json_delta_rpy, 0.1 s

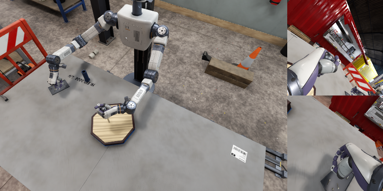R 677 -386 70, 0 17 -99, 100 4 0, 0, tips 18 38 106, 20 51 108, 7 45 63, -10 43 56, -22 42 51. L 771 39 229, 0 -100 4, -99 0 -16, 0, tips 36 -65 102, 19 -35 72, 6 -33 72, -9 -29 69, -21 -28 67. Base. Camera 1071 446 1048, -51 -17 -84, -38 92 5

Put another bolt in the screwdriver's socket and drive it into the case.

{"right": {"position": {"x": -1.8, "y": 8.0, "z": 3.7}, "rotation": {"roll": 0.0, "pitch": -0.1, "yaw": 3.9}}, "left": {"position": {"x": 0.1, "y": -0.1, "z": -0.7}}}
